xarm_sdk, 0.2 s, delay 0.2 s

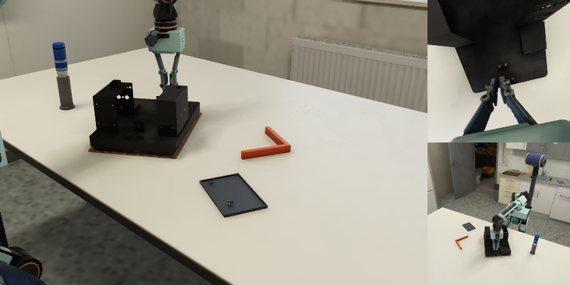R 651 38 82, 1 0 -100, -55 84 -1, 8. Base. Camera -203 -953 514, 66 62 -42, 69 -73 0
arm.set_servo_cartesian([651.0, 38.1, 81.9, -179.6, 0.2, -146.9])
arm.set_gripper_position(49)
base.move(0.0, 0.0, 0.0)

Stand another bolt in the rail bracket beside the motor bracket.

arm.set_servo_cartesian([632.4, 7.7, 136.2, -179.9, 0.3, -148.1])
arm.set_gripper_position(79)
base.move(0.0, -0.2, 0.0)
